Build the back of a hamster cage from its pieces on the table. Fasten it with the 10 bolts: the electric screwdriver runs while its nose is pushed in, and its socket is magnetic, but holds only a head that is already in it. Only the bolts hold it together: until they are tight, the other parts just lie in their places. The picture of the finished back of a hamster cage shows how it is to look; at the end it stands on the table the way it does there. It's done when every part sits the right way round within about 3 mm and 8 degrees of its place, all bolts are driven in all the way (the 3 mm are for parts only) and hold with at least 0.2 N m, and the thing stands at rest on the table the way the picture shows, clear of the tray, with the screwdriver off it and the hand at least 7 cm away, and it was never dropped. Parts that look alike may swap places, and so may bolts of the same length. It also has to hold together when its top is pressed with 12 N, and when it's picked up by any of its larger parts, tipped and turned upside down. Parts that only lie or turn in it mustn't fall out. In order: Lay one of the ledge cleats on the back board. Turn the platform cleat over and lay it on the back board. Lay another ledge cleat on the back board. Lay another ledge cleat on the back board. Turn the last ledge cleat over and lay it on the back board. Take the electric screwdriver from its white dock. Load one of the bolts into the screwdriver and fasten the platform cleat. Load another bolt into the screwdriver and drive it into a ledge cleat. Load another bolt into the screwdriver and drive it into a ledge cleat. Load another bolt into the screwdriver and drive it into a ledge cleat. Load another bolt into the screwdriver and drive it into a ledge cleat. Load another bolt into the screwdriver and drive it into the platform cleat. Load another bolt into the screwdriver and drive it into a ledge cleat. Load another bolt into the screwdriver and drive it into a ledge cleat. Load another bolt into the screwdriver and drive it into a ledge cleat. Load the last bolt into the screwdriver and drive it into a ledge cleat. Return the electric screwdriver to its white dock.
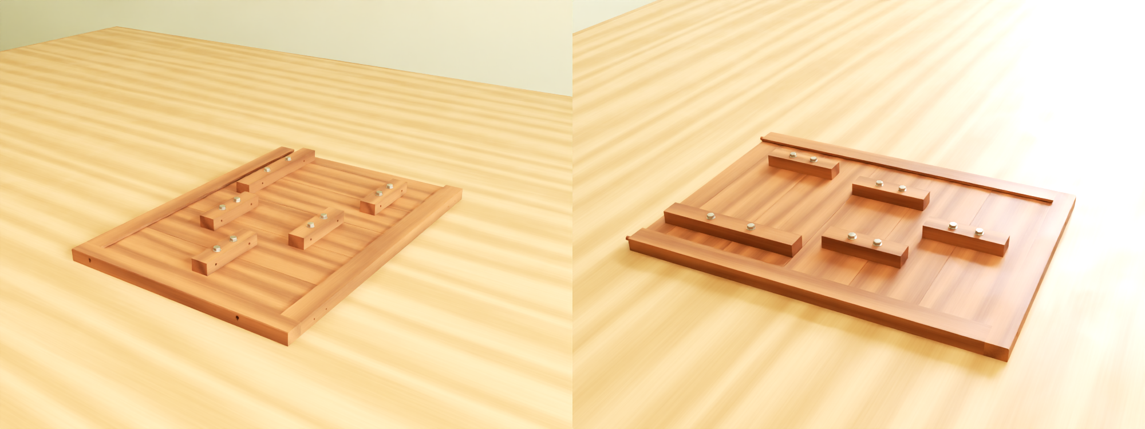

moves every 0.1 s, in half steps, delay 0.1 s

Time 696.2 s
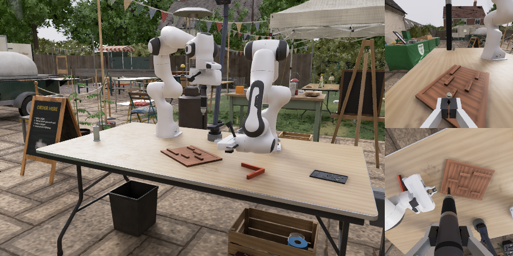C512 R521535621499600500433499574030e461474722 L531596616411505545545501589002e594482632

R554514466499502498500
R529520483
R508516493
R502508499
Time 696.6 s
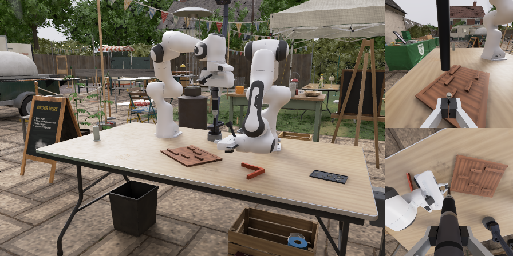C512 R530538615500600500434500575030e464479715 L531596616411504545546501589002e594482632

hold
hold
hold
hold
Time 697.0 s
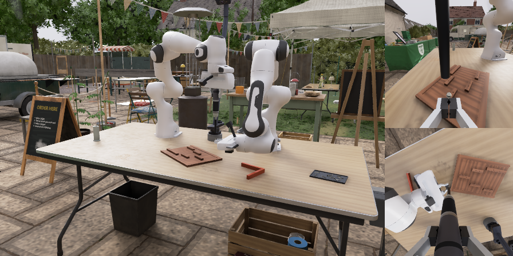C512 R531539615500600500434500575030e464479715 L531596616411504545545501589002e594482632

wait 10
R500502500
R501516502
R505530504
R505530504
R504518502
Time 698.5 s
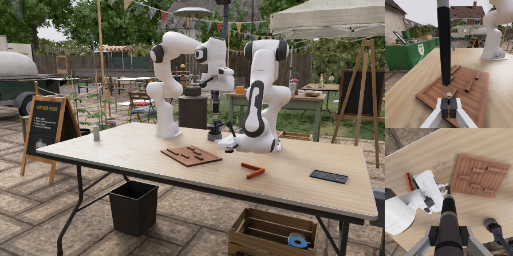C512 R531542616500600500434500575030e464479714 L531596616411504545545501589002e594482632

R500510500
R500508500
R498506501
hold
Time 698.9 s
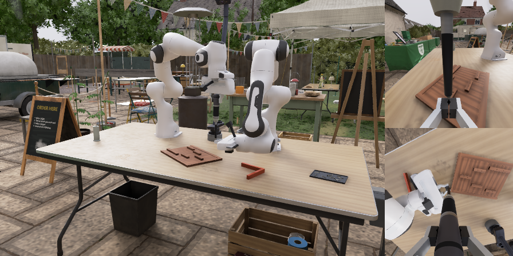C512 R531546616500600500434500575030e464479714 L531596616411504545545501589002e594482632

hold
R500500500
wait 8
R501500502
R504500502
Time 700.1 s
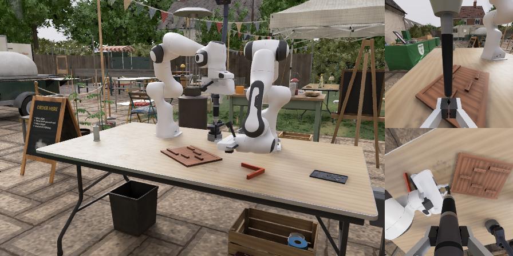C512 R531546616500600500434500575030e464479714 L531596616411505545546501589002e594482632

R505500504500488500500
R503500501500446500500
R499498498500408500500e484508488
R498498497502392499500
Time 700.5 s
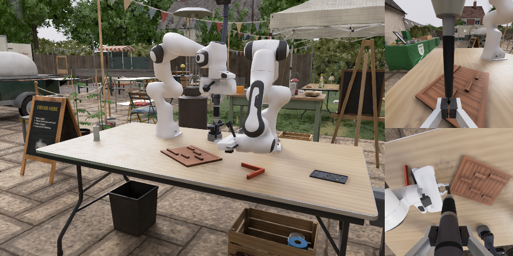C512 R532546616499600499417500555030e463479714 L531596616411504545545501589002e594482632

R499498498502392499500
R500498500500392500500
R501498502499418498500
R500498500499502498500
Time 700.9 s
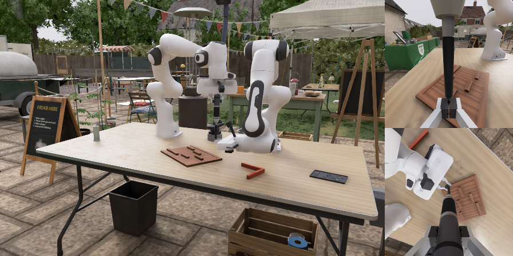C512 R531546616500600500403500474030e459481711 L531596616411504545545501589001e594481632

R500498500499578498500
R502498499500606500500
R502498499500608500500e512498505 Le492500502
R500498500500608500500
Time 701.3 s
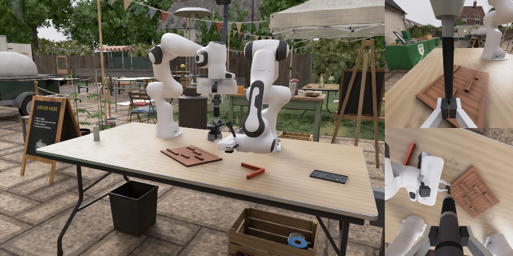C512 R532546616500600500408500540030e462480713 L531596616411504545546501589001e594482632

R499498498500592500500
R499498498500552500500
R500498500
hold
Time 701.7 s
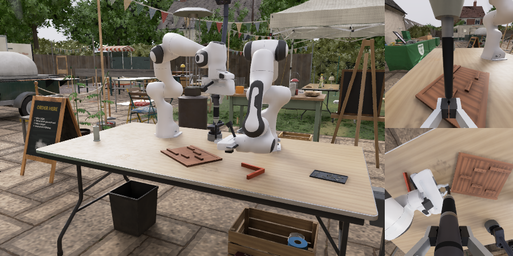C512 R531546616500600500434500575030e463480714 L531596616411504545546501589001e593482632

hold
R500498500500502500500
hold
hold
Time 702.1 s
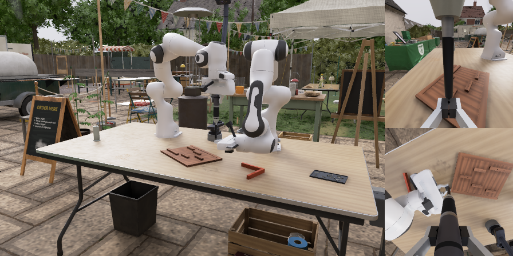C512 R532546616500600500434500575030e463480714 L531596616411504545546501589001e593482632

hold
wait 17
R500500500
R500502500 L500500500500500500515
hold
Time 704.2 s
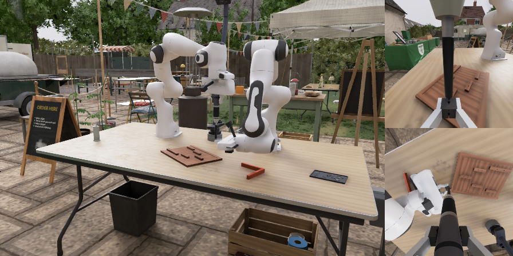C512 R532546616500600500434500575030e463480714 L531596616411504545546501589001e593482632

L500500500
hold
hold
hold
R490496506 L510498494
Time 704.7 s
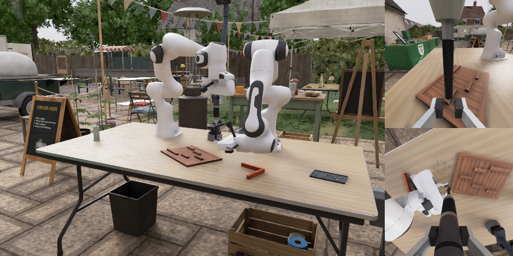C512 R532547616500600500434500575030e463480714 L531596616411504545546501589016e593482632

R468494516 L532498484498500497500
R444496530 L559496470493500488503
R427506542 L580498463487500478500
R419516552 L591498458481500467500
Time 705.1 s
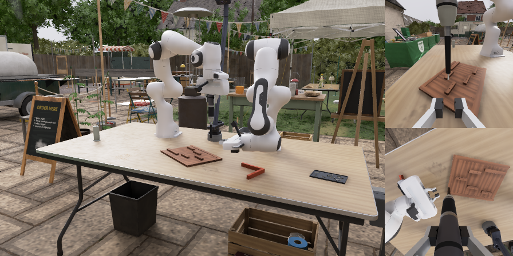C512 R523547620500600499434501575030e461475719 L540595612411511545546501589016e596480633

R414522555 L599498459480500461495
R413524557 L599496459479502459500
R416526558 L600498458478502457500
R419524559 L599498456476502458500
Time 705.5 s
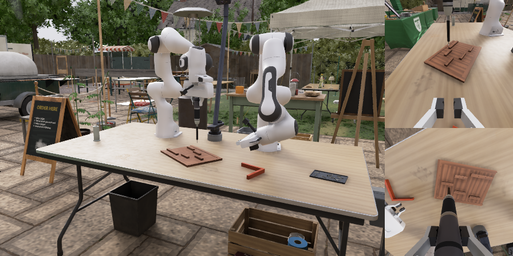C512 R505552632501600499434501575030e459467735 L560595603419540542546501589014e603472643

R421522560501502502500 L599498456476502458500
R420522558 L599500459479502459500
R420524558 L601500460480500461500
R423528554 L602504461479500464500
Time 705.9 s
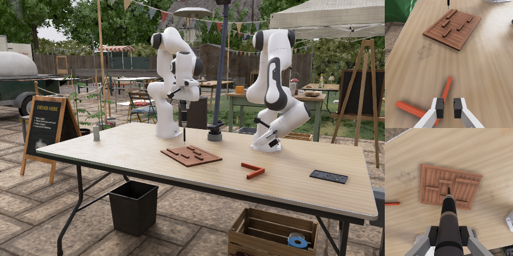C512 R488557644500600499435501576030e462462751 L581595595434568534547501588014e609467652

R434532545 L601504462479502464500
R450534534 L599510463482502464500
R472530519 L597510460484502468500
R486520508500500500500 L599514459485502470500
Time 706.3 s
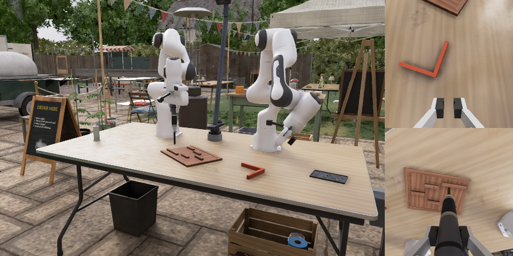C512 R475565653500600499435501576030e464461759 L605596586456587523548502588014e613465655

R496510505 L599516456486500471500
L600518458485500474500
L600522461487500478500
L600524461488502479500
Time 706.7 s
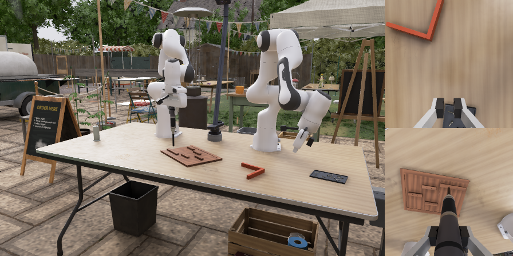C512 R475567653500600499435501576030e464461759 L626599577472595514549502587014e614467650

L600526461490500478500
L600526461491500480500
L597528460489500481500
L597528460489500481500
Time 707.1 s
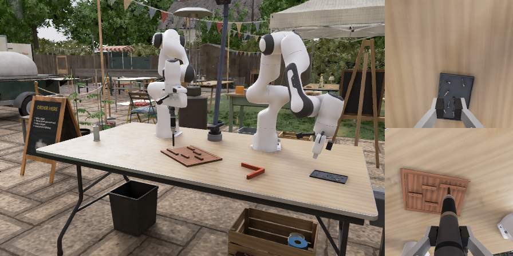C512 R475567653500600499435501576030e464461759 L645604571484598509549500587014e615471643

L597528460489500481500
L592530463492500482500
L579532468494500485500
L555534475494500490500
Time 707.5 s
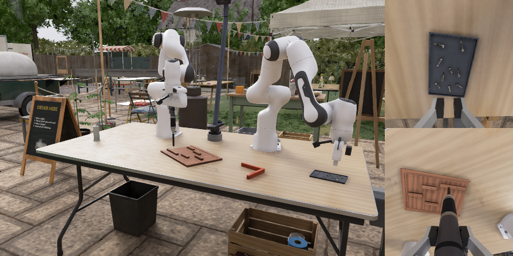C512 R475567653500600499435501576030e464461759 L664610563496600503549500587014e617478632

L529534486
L509528495498500497500
hold
hold
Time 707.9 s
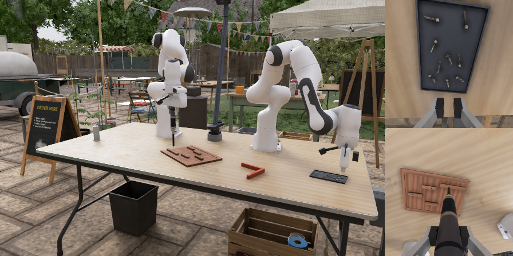C512 R475567653500600499435501576030e464461759 L670616560500600501549499587014e619484626

hold
hold
hold
hold
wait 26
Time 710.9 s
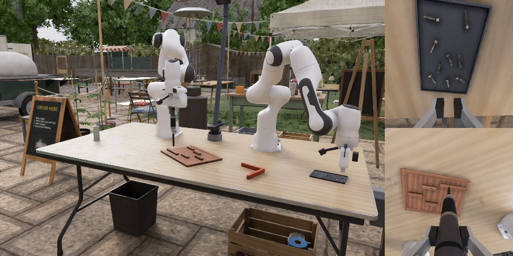C512 R475567653500600499435501576030e464461759 L670616560500600500549500587014e619484626

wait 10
R500500500 L500504500
R502508503 L499514498
R505512504 L499522498
R504512502 L497526499
R503508501 L500522500
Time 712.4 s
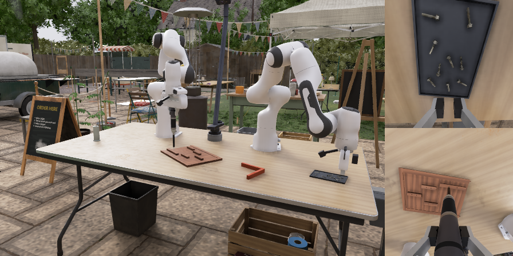C512 R475569654500600499435501576030e463461759 L670619560500600501549500587014e619486624

R500506500 L499516498
R498504501 L500510500
R498502501 L499506498
R500504500 L500506500
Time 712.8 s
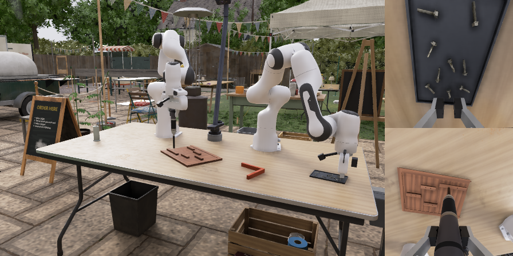C512 R475570654500600499435501576030e463462758 L670622560500600500549500587014e620488622

R500504500 L500504500
R500506500
hold
hold
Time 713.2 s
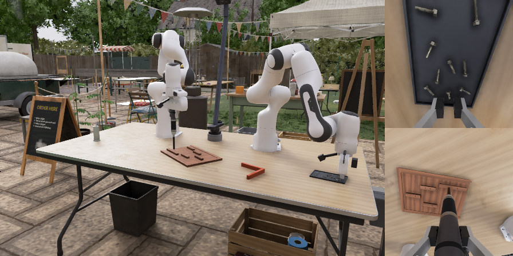C512 R475571654500600499435501576030e463462757 L670623560500600500549500587014e620489622

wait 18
R500502500
R500514500
R500524500
R500520500
